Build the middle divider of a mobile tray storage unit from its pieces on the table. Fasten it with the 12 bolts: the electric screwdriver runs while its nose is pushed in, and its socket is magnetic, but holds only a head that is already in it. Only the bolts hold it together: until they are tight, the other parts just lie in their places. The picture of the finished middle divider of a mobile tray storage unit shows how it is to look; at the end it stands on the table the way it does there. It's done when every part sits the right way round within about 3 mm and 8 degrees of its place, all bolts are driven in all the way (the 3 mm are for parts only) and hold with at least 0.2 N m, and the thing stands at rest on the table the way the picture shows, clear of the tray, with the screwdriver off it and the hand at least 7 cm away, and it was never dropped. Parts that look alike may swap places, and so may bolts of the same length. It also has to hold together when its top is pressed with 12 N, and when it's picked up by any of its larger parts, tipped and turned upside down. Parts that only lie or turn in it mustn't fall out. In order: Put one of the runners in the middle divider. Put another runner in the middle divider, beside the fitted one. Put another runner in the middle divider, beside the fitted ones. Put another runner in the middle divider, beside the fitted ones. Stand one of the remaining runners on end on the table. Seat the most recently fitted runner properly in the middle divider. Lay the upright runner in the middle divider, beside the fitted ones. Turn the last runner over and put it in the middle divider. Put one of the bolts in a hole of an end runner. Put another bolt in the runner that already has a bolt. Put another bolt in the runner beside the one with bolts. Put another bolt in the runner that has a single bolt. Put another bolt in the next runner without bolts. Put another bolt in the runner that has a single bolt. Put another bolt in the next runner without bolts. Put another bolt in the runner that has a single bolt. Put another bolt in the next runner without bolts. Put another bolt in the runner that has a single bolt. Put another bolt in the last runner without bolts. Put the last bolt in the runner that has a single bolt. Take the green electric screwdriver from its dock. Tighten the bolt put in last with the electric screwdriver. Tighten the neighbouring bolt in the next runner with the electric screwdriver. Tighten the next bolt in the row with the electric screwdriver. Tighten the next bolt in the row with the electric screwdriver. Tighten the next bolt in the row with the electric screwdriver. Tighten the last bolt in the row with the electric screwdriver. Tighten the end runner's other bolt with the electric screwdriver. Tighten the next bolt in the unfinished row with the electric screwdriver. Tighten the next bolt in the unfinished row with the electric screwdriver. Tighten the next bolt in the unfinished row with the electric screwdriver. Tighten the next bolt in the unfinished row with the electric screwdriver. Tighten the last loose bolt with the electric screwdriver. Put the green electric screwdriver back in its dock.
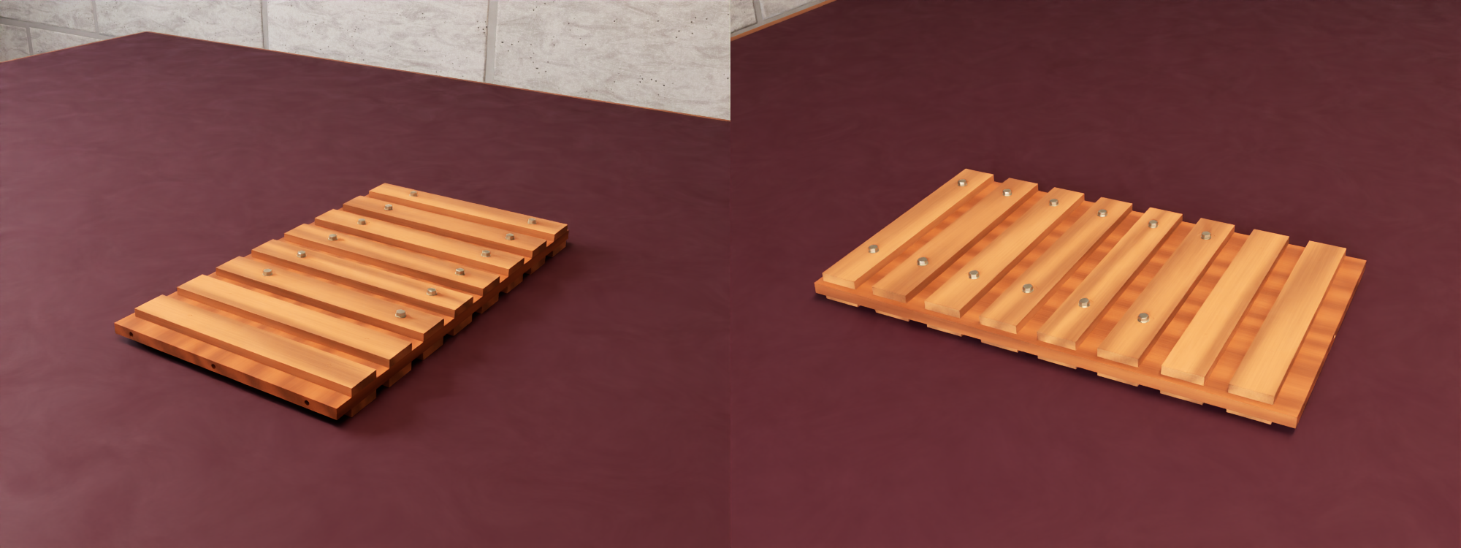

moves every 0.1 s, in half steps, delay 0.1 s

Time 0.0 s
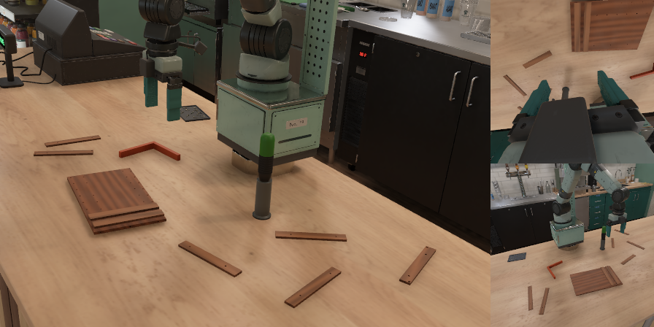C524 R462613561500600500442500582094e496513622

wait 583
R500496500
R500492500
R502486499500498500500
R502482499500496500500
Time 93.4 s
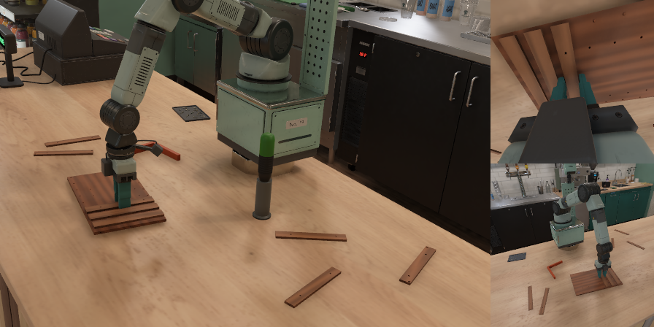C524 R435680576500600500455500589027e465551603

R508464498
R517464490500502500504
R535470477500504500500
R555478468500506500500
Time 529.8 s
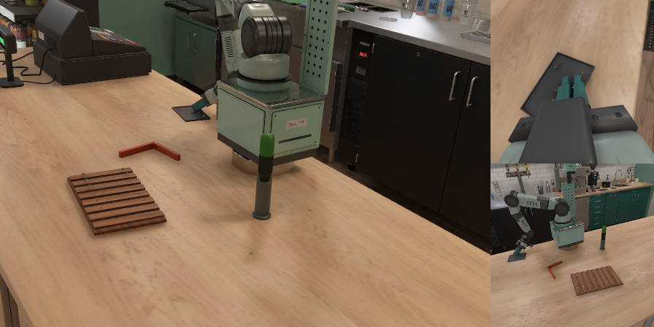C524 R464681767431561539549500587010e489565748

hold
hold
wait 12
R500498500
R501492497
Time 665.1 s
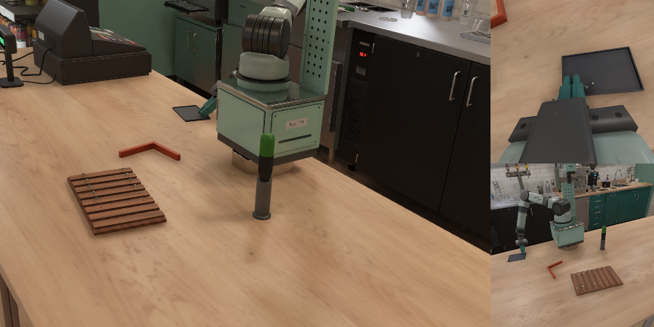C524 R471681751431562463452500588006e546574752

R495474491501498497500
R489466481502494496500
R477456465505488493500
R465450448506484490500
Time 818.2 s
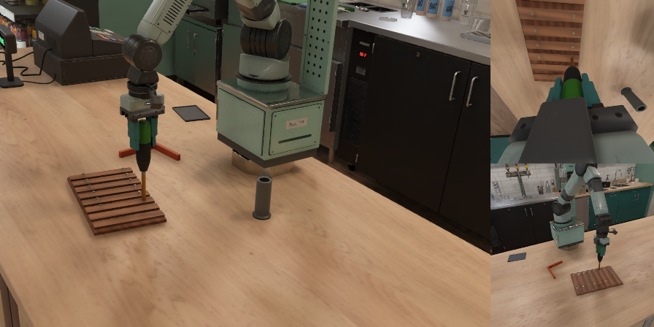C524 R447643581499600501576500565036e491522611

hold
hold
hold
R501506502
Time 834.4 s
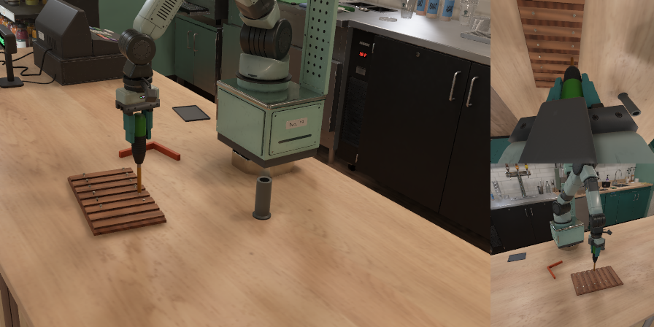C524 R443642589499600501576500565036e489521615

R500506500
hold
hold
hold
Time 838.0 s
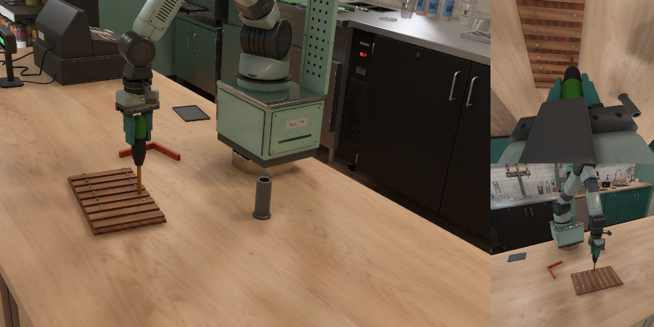C524 R443643589500600501576500565036e488521614

hold
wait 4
Re502504492
hold
hold
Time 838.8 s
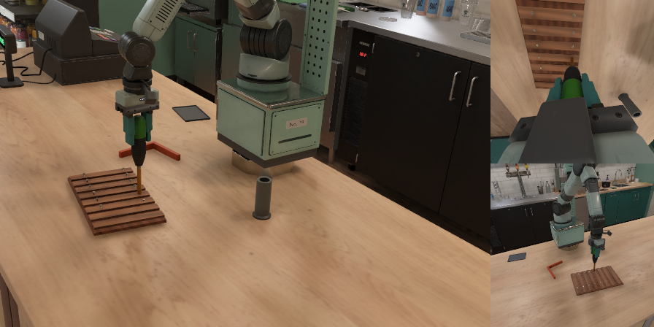C524 R443643589500600501576500564036e488521614

hold
hold
R501506502498500501500
R498504504496500498500
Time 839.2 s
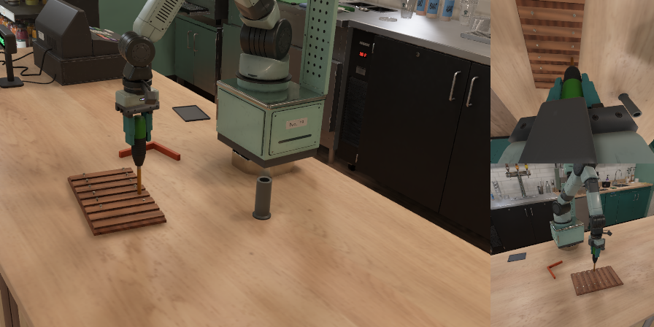C524 R443643589500600501576500564036e488522613

R493502508493500495500
R485502518487500489500
R478504526481500483500
R474506531476502479500
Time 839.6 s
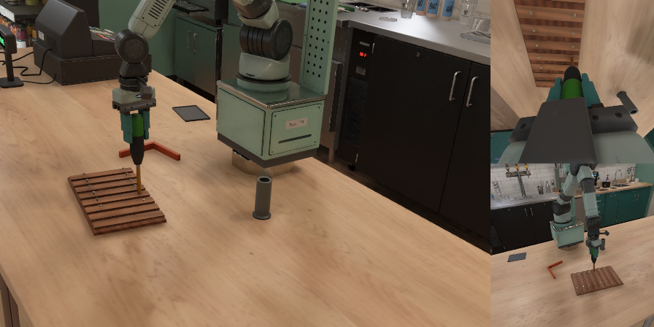C524 R441643592505600494576500565036e484521618

R472510535474502478500
R470514536473500477500
R471514533474500478500
R475510528478500483500
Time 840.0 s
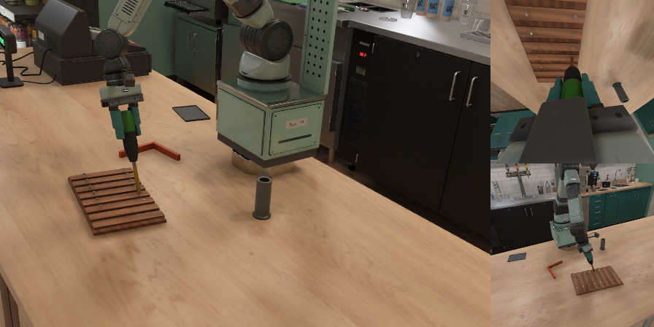C524 R435645599522594474577500564036e468523631

R483502519484500488500
R491490512
R499482505501500502500
R504476502512500509500
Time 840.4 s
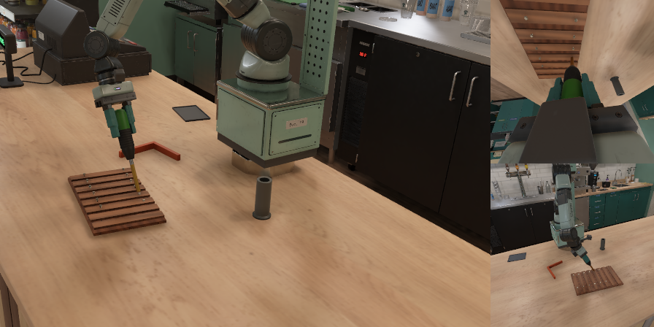C524 R432645603528590466577500564036e460527639

R508478498522500517500
R513480495526500522500
R515484494530500524500
R512486493530500524500
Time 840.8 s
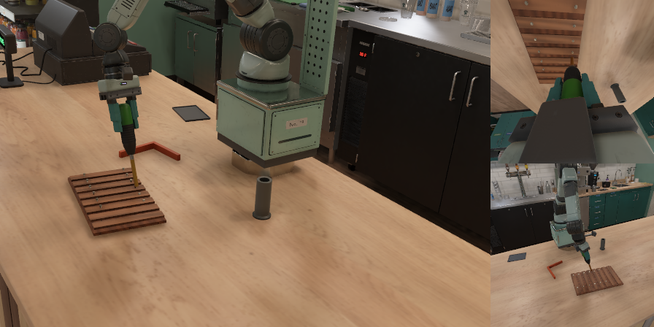C524 R434641602517597480577500564036e469521634

R513490490527500523500
R512492493523500519500
R510496497515500514500
R503496498507500508500
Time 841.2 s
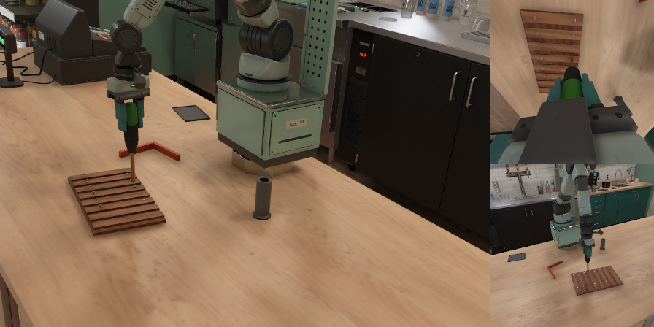C524 R436640601502600498577500564036e482518623

R502498499504500502500
hold
hold
hold
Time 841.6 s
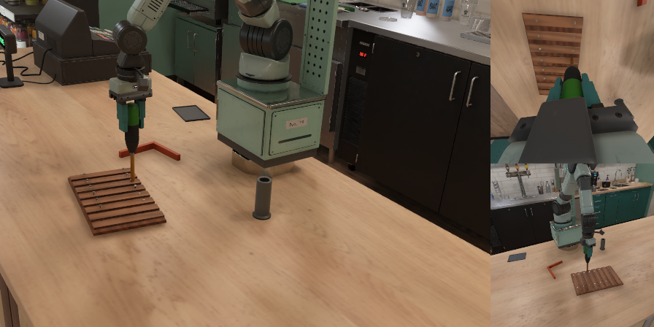C524 R437640601499600501577500564036e485518621

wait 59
R502498496
R505498493498498501500
R507498489
R510500485
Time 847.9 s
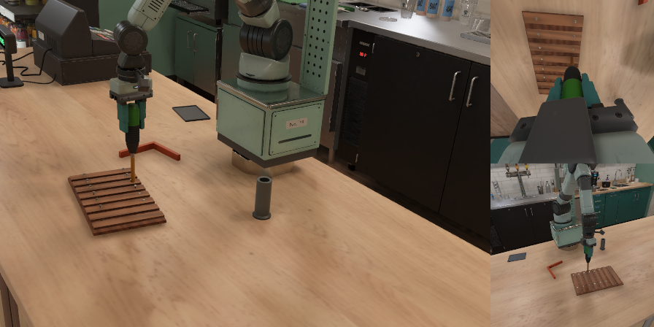C524 R437640600499600500576500565036e485518621

R509504488
R505506493
R502506499499500498500
R500504500
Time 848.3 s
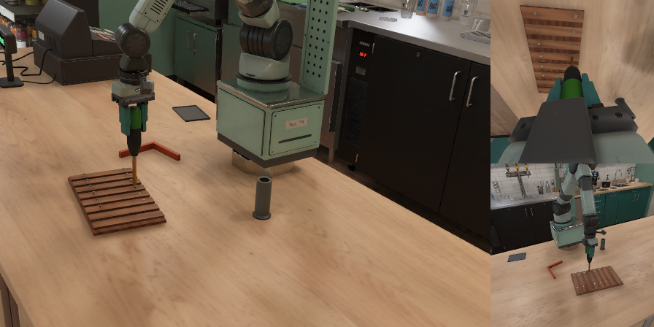C524 R439641598499600500576501565036e486518620

hold
R500504500
hold
hold
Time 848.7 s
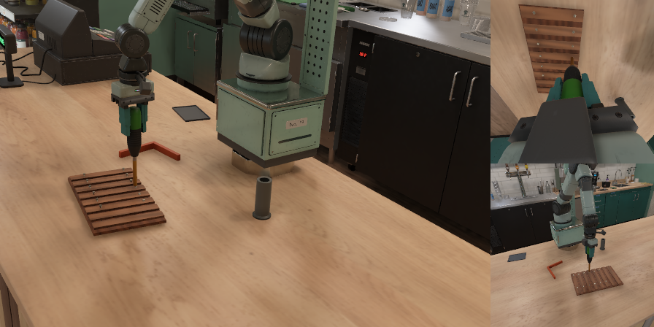C524 R439641598500600500576500565036e485519620

hold
hold
hold
hold
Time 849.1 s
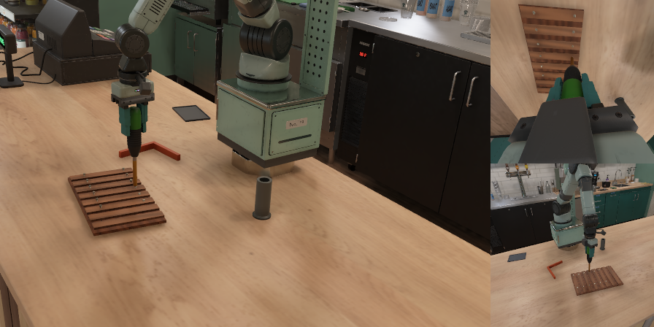C524 R439641598500600500576500565036e485519620

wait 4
R500504500
R500506500
hold
hold
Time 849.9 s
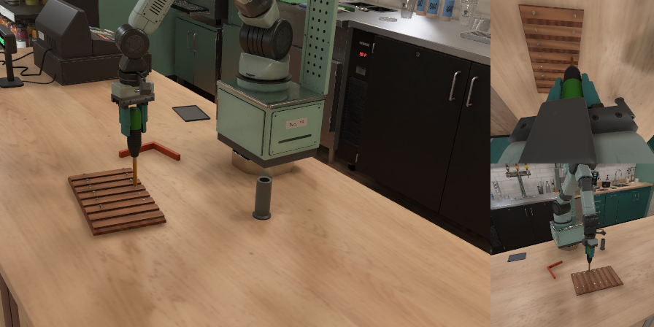C524 R439641598500600500576500565036e485519620

hold
R500506500
hold
hold
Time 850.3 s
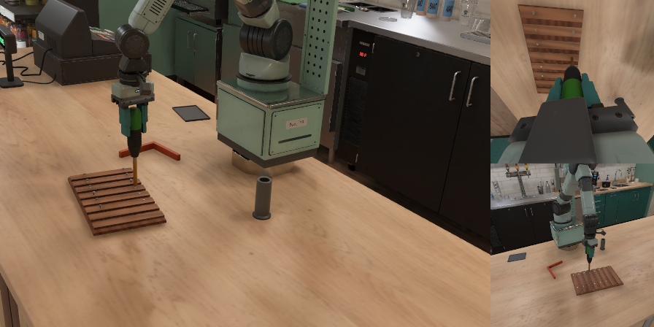C524 R439642598500600500576500565036e485519620

hold
R500504500
hold
hold
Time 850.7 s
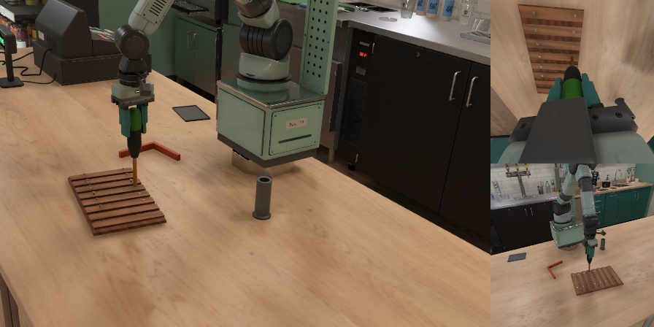C524 R439642598500600500576500565036e485519620

R500506500
hold
hold
hold
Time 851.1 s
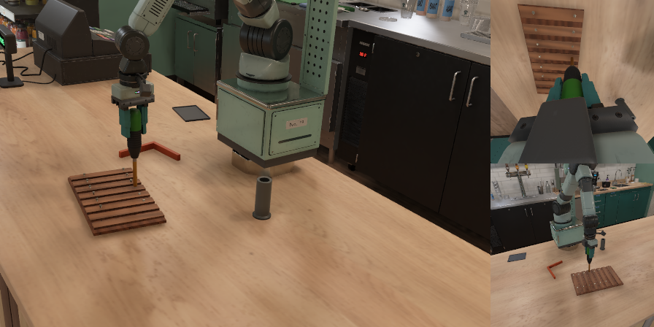C524 R439642598500600500576500565036e484519619

hold
hold
R500506500
hold
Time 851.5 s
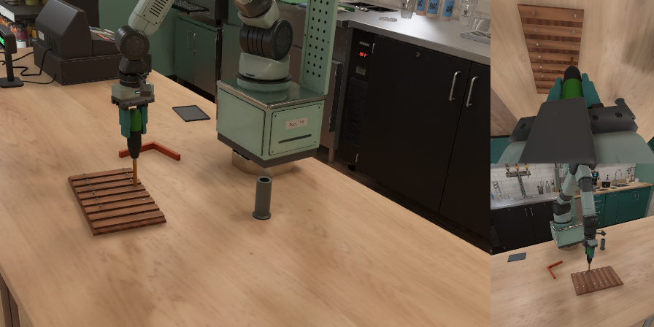C524 R439642598500600500576500565036e484519619

hold
hold
hold
R500506500
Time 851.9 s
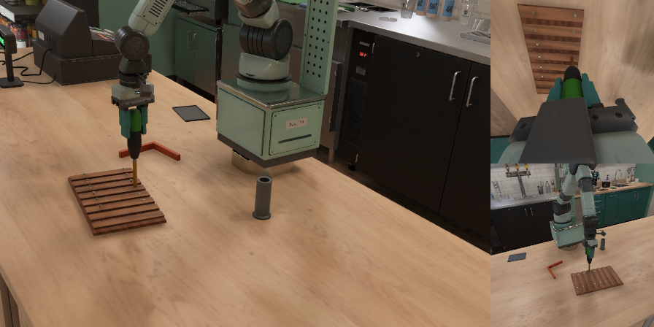C524 R439642598500600500576500565036e484519619

hold
hold
hold
hold
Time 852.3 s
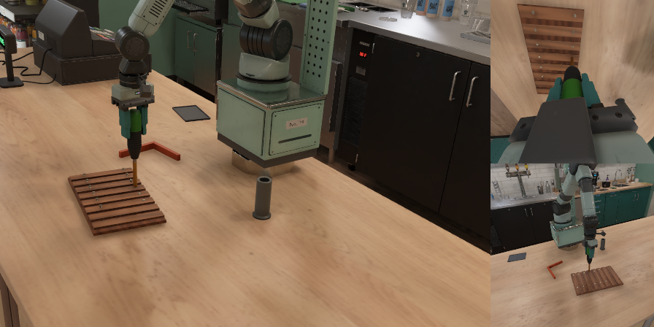C524 R439643598500600500576500565036e484520619

hold
R500506500
hold
hold
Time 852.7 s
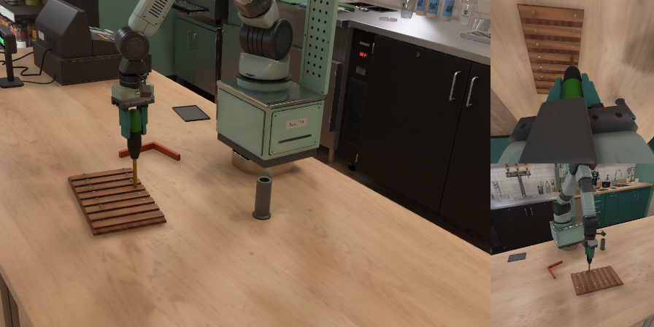C524 R439643598500600500576500565036e484520619

hold
hold
R500506500
hold
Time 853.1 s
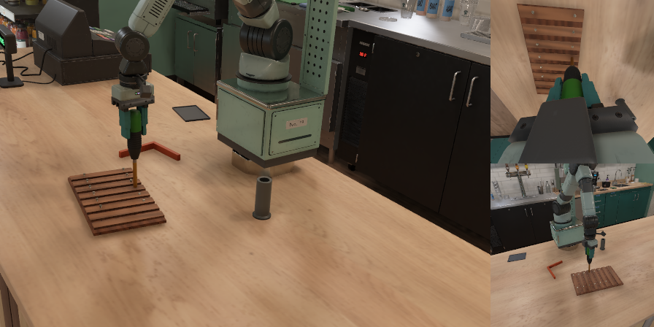C524 R439643598500600500576500565036e484520619

hold
hold
hold
R500506500
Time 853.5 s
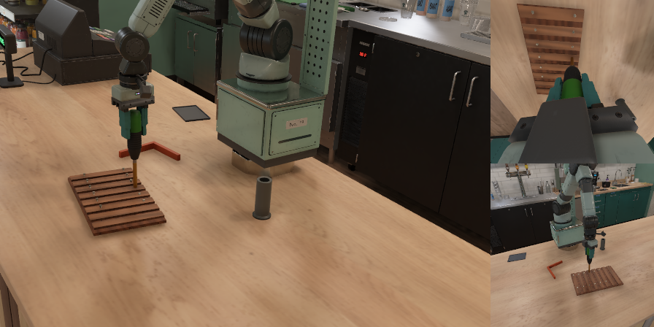C524 R439643598500600500576500565036e484520619

hold
hold
hold
R500506500
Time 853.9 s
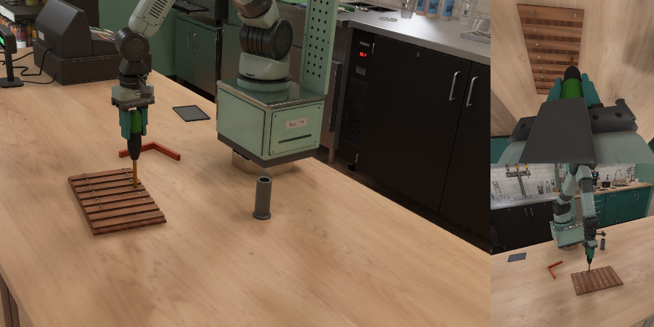C524 R439643598500600500576500565036e484520619

hold
hold
hold
R500506500
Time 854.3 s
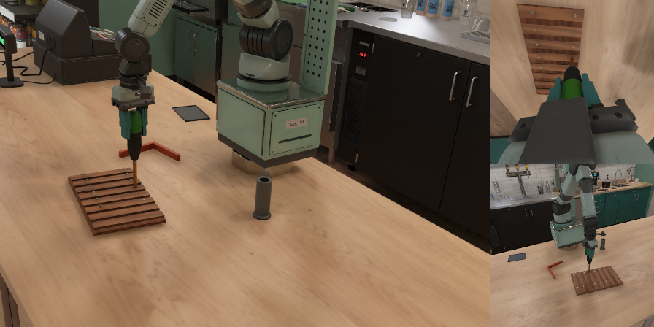C524 R439643598500600500576500565036e484520619

hold
hold
hold
hold
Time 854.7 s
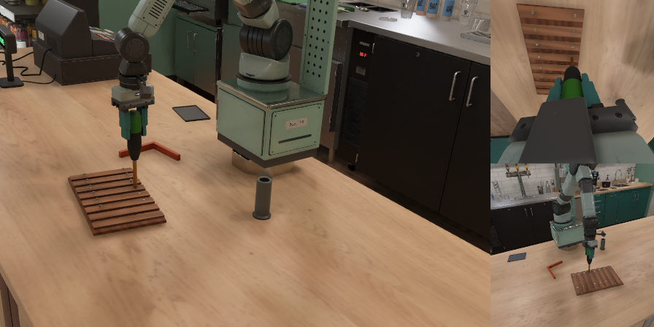C524 R439643598500600500576500565036e484520619

hold
hold
hold
Re505506485
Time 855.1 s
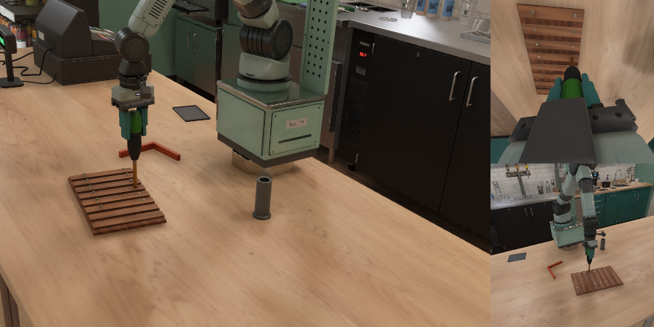C524 R439643598500600500576500565036e484520619

hold
R499506498
hold
hold
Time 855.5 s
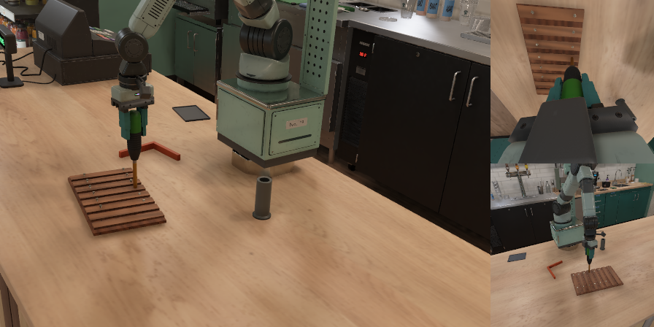C524 R439644598500600500576500565036e485521617

R500504500
R498502504497500499500
R493502511493500495500
R484502521484502488500
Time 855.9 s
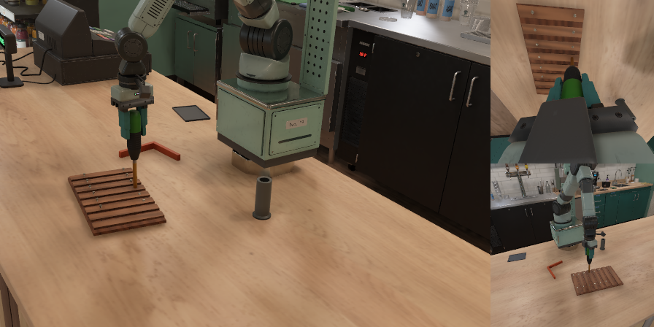C524 R438643598501600499576500565036e485520618

R478504529479502484500
R472508532476500479500
R469510534474500478500
R470512536473500477500
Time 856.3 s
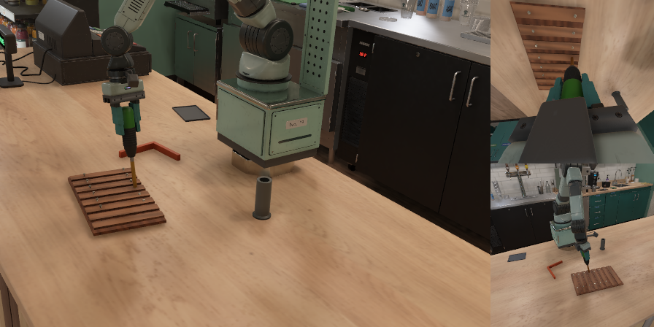C524 R433644604514598483576500565036e473521628

R471512533475500480500
R477510527479500484500
R482502520484500488500
R491490512
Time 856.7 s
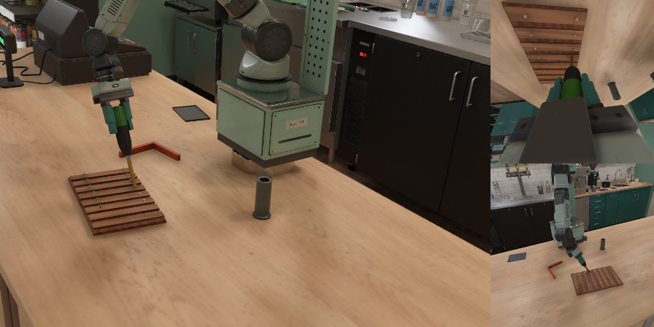C524 R428646610528590467576500565036e460526640

R499480505504500502500
R504474500514500513500
R509476495522500517500
R513480495526500522500
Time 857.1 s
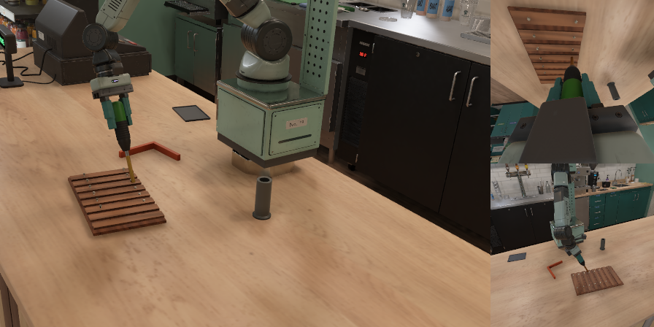C524 R428642611524593471576501565036e461525641

R515484494530500524500
R515486494531500526500
R514490492527500523500
R510494494522500517500
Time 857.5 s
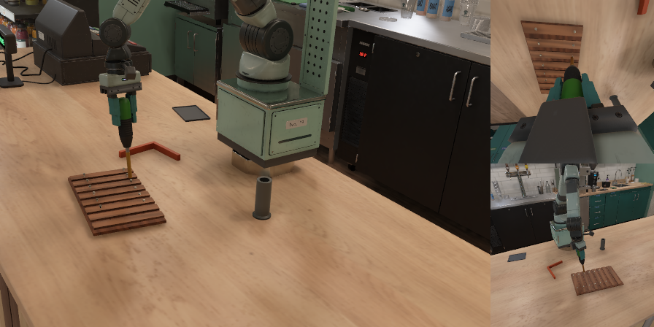C524 R431640610507599491576500565036e474518631

R505496497514500513500
R502496499
hold
hold
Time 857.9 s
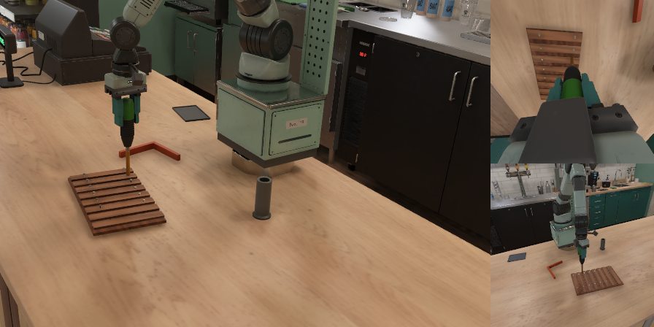C524 R432639609500600500576500565036e482517625

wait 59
R502498499
R506498494501500502500
R508500491
R511500487
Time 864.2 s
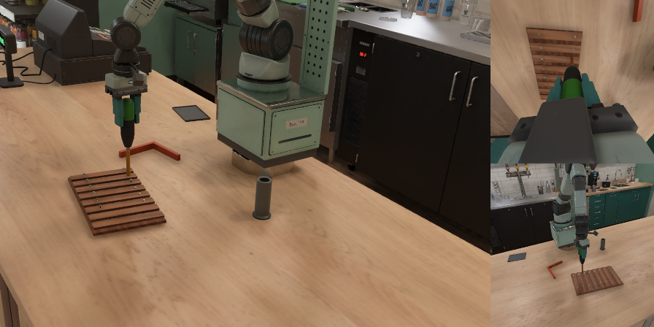C524 R433639609499600500576501565036e482517625

R511502487
R507506489
R503508494
R501506497
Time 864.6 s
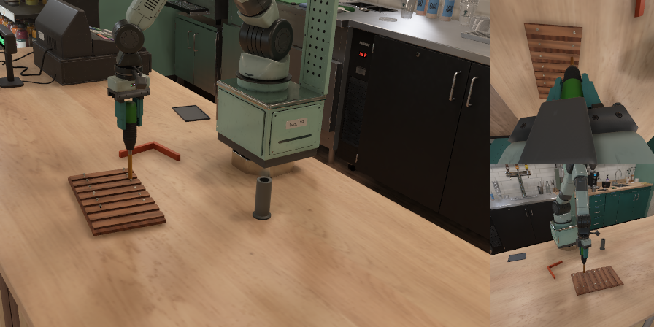C524 R434641606499600500576501565036e483518623

hold
R501502502
hold
hold
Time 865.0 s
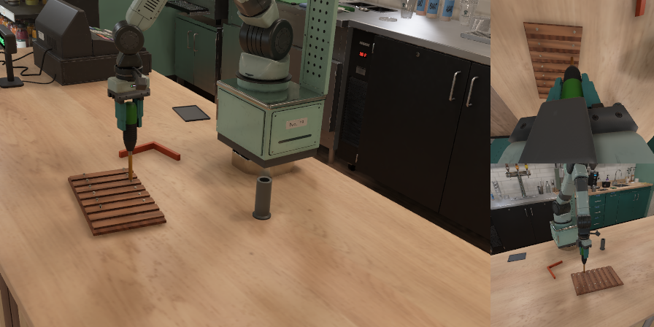C524 R435641606499600500576501565036e483518623

hold
hold
hold
hold
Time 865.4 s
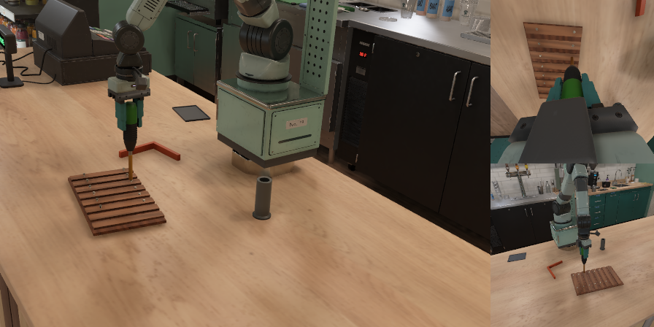C524 R435641606499600500576501565036e483518623

hold
R500502500502502499500
hold
R500504500500500500500
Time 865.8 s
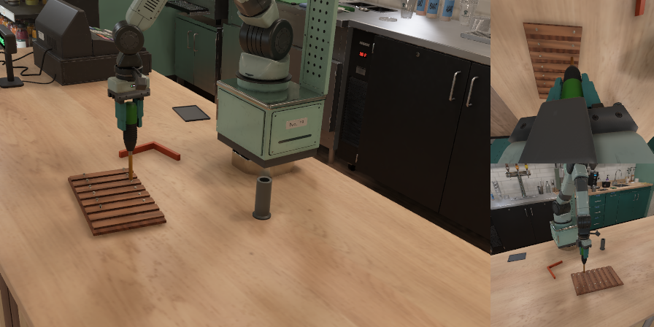C524 R435641606500600500577500564036e483518623

hold
R501504502
hold
R500504500
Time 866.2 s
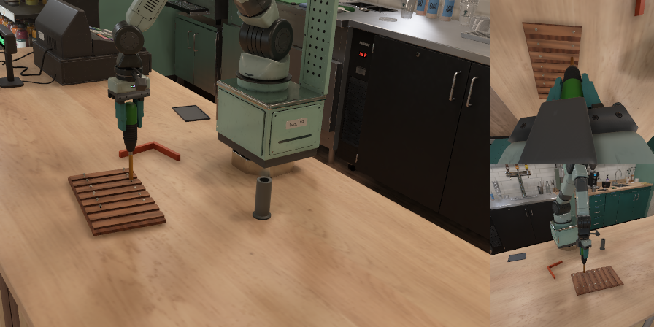C524 R435641606500600500577500564036e483518623

R500506500
hold
hold
hold
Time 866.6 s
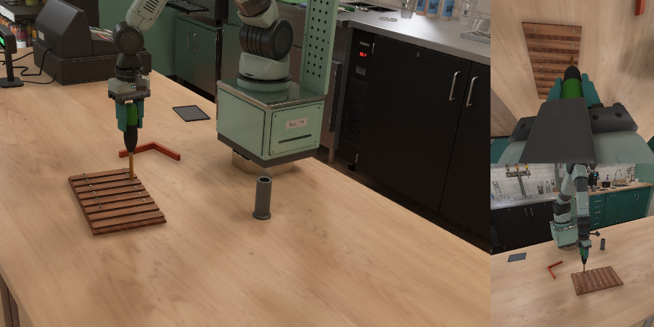C524 R435642606500600500577500564036e482518623

R500504500
hold
R500506500
hold
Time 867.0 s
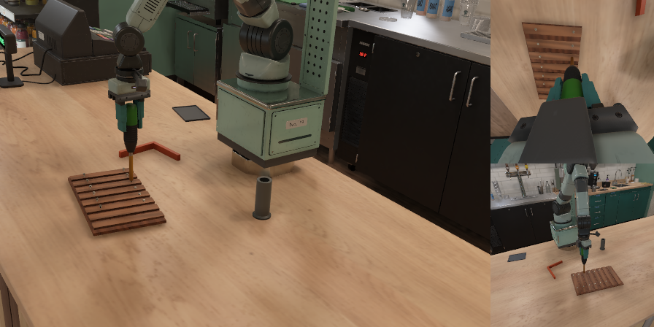C524 R435642606499600500577500564036e482518623

hold
hold
hold
R500506500
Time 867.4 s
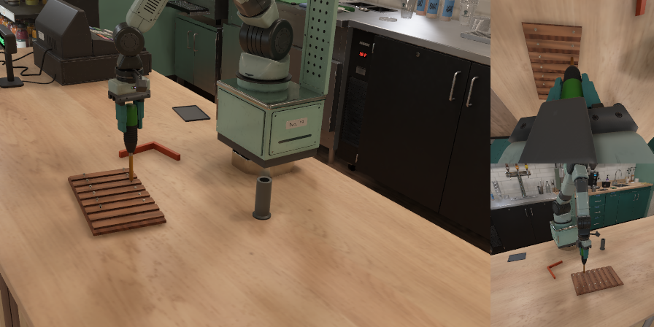C524 R435642606499600500577500564036e482519622

hold
hold
hold
hold
